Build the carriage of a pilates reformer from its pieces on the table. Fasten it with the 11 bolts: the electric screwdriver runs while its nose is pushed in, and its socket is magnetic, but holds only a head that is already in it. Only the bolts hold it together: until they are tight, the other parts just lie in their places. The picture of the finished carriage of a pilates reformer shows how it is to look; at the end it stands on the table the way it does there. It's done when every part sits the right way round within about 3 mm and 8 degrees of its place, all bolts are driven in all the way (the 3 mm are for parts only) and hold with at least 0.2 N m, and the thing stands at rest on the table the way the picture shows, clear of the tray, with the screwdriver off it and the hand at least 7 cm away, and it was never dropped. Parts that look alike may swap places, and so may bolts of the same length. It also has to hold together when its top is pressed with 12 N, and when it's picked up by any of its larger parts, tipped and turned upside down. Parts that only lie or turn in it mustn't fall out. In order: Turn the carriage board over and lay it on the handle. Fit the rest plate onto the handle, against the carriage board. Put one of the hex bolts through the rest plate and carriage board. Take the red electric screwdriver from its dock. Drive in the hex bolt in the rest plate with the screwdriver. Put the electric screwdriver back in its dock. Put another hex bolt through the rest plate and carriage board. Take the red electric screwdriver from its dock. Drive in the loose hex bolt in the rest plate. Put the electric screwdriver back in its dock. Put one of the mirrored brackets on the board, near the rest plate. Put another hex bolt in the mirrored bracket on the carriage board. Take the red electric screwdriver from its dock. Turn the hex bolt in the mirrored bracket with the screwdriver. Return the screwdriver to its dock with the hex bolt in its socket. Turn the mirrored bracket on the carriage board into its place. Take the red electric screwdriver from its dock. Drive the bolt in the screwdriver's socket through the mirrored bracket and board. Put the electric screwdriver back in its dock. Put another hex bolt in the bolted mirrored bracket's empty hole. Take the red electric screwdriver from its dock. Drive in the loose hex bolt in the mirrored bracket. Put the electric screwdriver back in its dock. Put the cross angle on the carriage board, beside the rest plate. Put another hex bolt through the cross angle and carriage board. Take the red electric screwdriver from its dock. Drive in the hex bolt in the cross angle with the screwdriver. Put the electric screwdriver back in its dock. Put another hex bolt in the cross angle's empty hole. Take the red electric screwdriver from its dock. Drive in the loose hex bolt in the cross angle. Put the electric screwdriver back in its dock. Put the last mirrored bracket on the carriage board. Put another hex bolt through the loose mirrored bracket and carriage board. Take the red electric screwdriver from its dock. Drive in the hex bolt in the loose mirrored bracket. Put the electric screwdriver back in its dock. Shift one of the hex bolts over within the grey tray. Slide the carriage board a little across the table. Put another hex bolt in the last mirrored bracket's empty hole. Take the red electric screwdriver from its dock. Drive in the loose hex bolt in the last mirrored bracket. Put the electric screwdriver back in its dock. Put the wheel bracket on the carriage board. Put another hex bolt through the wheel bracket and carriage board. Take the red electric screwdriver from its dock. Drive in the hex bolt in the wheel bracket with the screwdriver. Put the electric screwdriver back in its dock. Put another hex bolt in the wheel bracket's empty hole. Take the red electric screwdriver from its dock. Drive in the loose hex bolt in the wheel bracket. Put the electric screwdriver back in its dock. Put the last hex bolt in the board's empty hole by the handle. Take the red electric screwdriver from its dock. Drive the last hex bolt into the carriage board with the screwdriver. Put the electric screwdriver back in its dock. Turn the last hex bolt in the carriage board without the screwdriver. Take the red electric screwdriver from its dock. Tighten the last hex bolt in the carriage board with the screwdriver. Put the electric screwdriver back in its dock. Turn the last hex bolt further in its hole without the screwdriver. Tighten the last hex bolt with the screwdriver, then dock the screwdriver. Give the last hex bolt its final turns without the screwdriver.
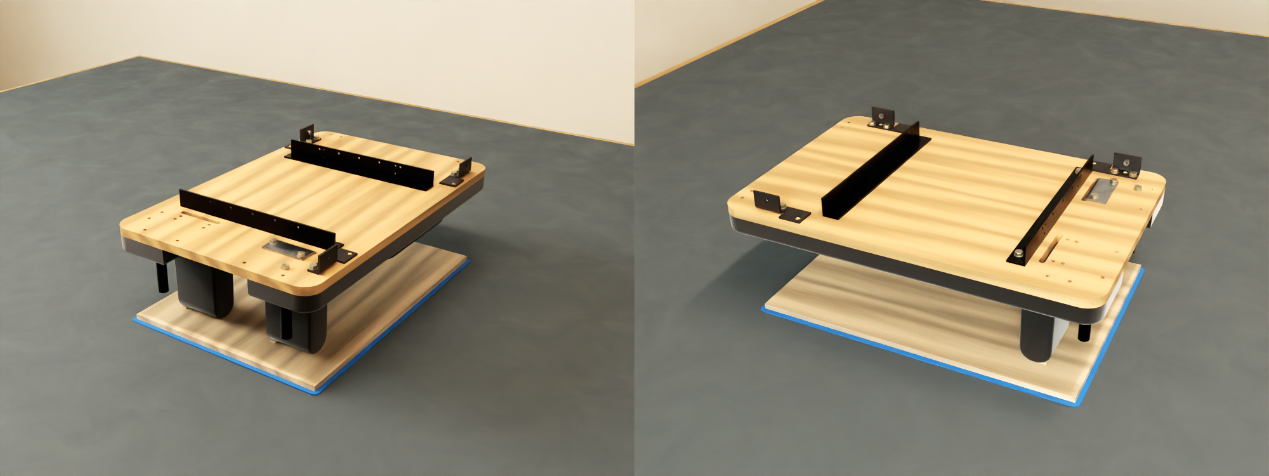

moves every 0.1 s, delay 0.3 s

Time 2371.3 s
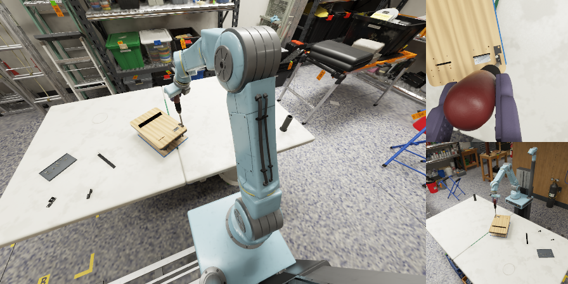C552 R460600401464588532566500575034e517527320

R500499500500500499500
R500499500499500499500
hold
hold
hold
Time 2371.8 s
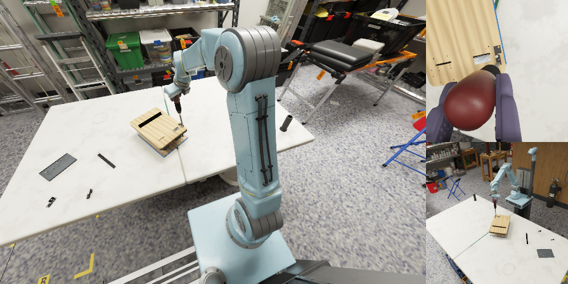C552 R460600401465588531566500575034e517527320

hold
hold
hold
hold
hold
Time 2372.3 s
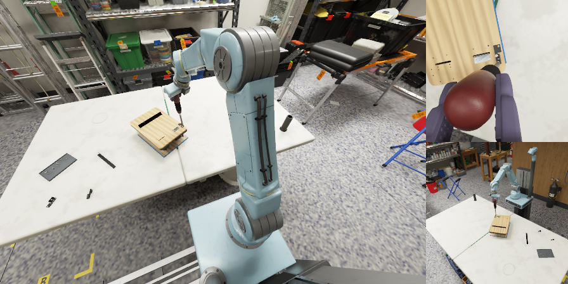C552 R460600402465589531566500575034e516527320

hold
hold
hold
hold
hold
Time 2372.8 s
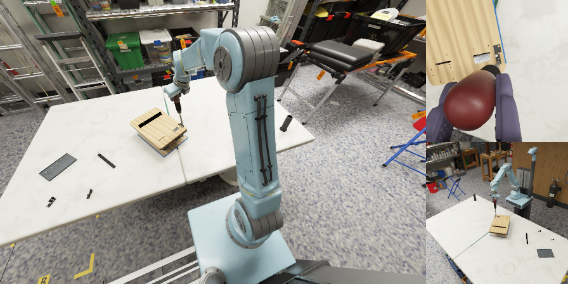C552 R460600402465589531566500575034e516527320

hold
hold
hold
hold
hold
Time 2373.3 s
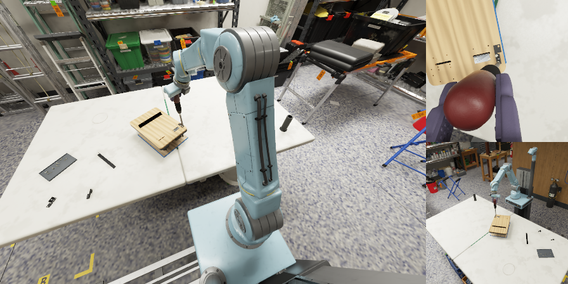C552 R460600402465589531566500575034e516527320

hold
hold
R500499499
R501499498501500501500
hold
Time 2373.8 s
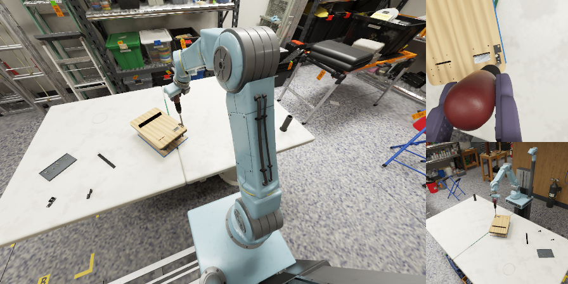C552 R460600402465589531566500575034e516527320

hold
hold
hold
hold
hold
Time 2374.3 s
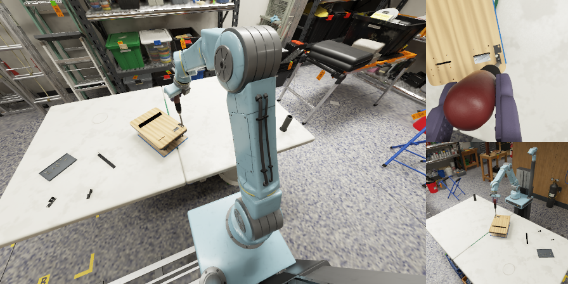C552 R460600401465588532566499575034e517526319

hold
hold
hold
hold
hold
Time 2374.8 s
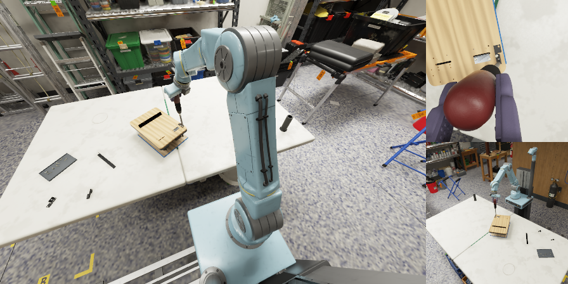C552 R460600401465588532566499575034e517526319

hold
hold
hold
hold
hold
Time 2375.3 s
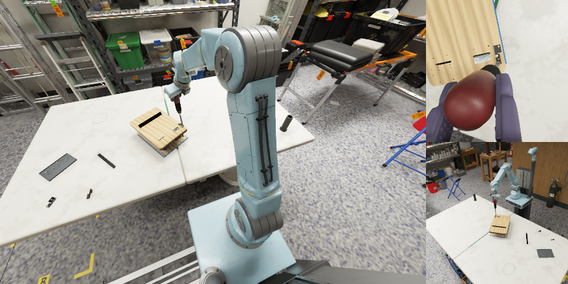C552 R460600401465588532566499575034e517526319

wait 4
R500500500
R500502500
R500504499e500505500
R500504499
hold
R500498500
R500498500500500500500
hold
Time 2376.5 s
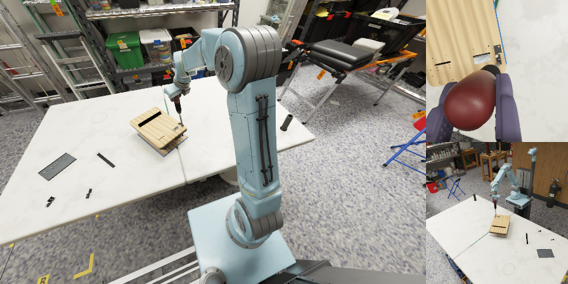C552 R460600401464588532566500575034e517526319

hold
hold
hold
hold
hold
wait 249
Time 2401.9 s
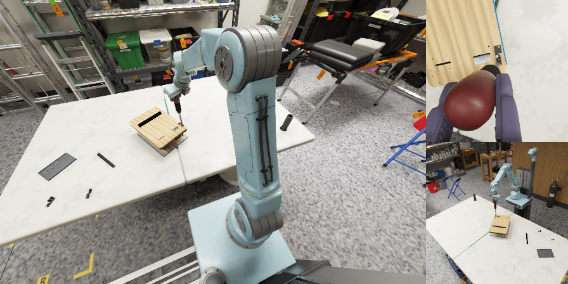C552 R460600401464588532566499575034e517526319

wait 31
R499499500
hold
hold
hold
hold
hold
hold
hold
hold
hold
hold
hold
hold
hold
hold
hold
hold
hold
hold
hold
hold
hold
hold
hold
R501499500
R502499500499500501500
hold
hold
hold
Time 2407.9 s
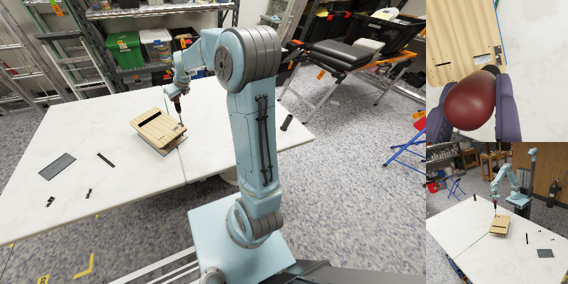C552 R460600401464588532566500575034e517526319

R500499500
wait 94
R500500500
hold
hold
hold
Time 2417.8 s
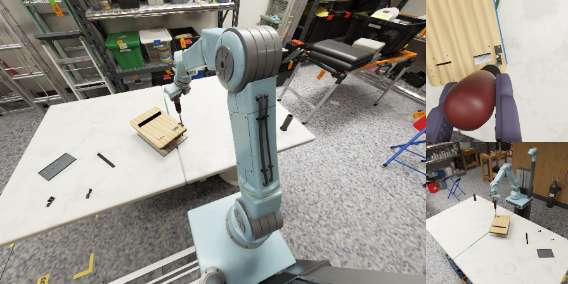C552 R460600401464588531566501575034e517526320

hold
hold
hold
hold
hold
hold
hold
hold
hold
hold
hold
hold
hold
R500500499
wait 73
R500500500
R500501500
R500503500
R500504500
R500505500
R500505500
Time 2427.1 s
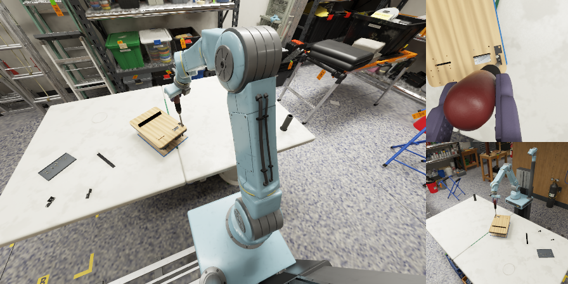C552 R460600401464588531566500575034e517527320

R500505500
R500506500
R499506500
hold
hold
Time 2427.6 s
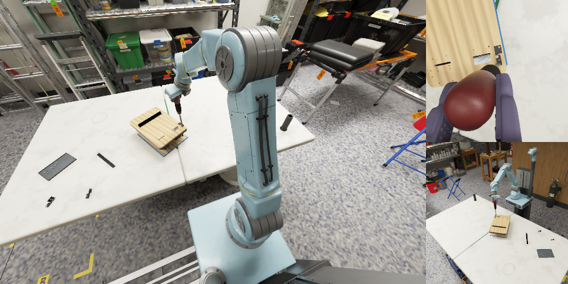C552 R460601401463588531566501575034e517527320

R500505500
hold
hold
R499505500
hold
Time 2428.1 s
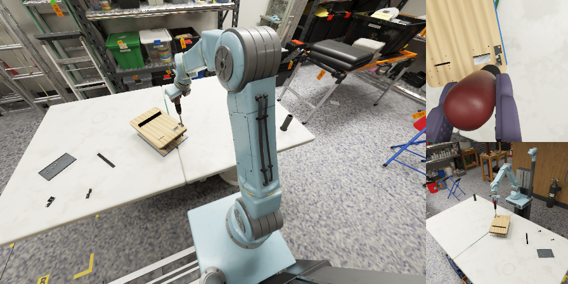C552 R460601401463588532566500575034e517527320

hold
hold
hold
hold
R500505501
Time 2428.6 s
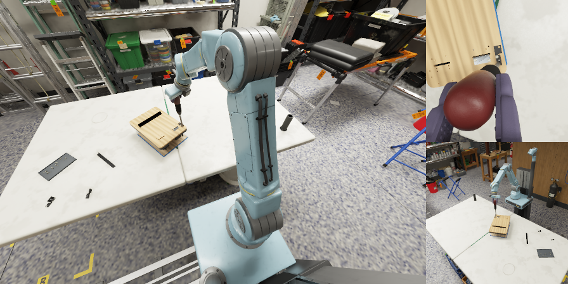C552 R460601401464588532566500575034e517527320

hold
R500505500
hold
R500505500
hold
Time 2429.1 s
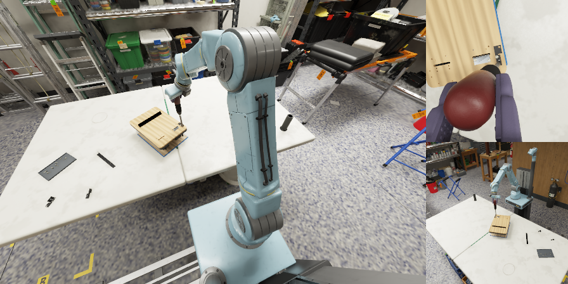C552 R460602401463588531566501575034e517527320

hold
hold
hold
hold
R499505501
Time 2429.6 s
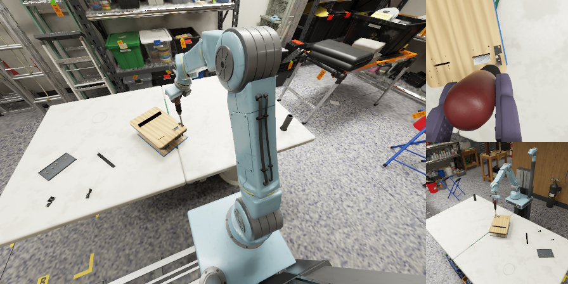C552 R460602401463587532566501575034e517527320

hold
R500505501
hold
hold
hold
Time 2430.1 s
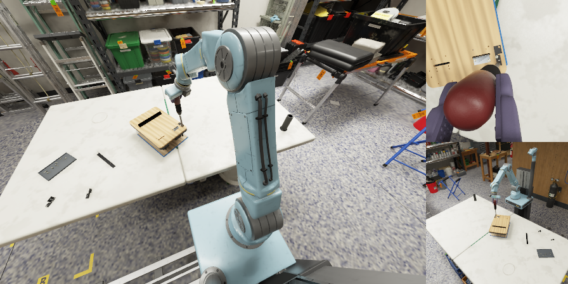C552 R460602401463588531566501575034e517527321

R499505500
hold
hold
hold
R500505500
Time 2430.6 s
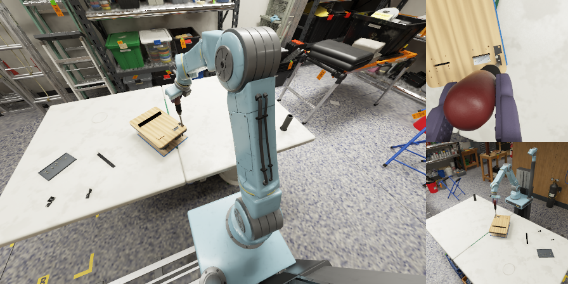C552 R460602402463588531566501575034e517527321

hold
R500505500
hold
hold
hold
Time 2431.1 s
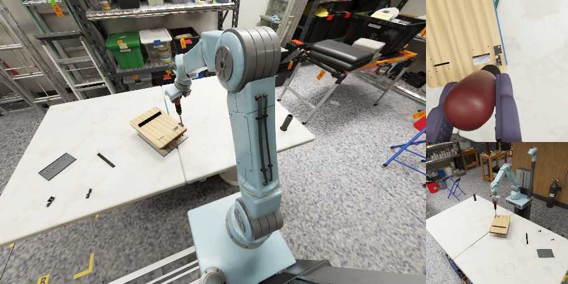C552 R460602401463588531566501575034e517527321

hold
hold
hold
hold
hold
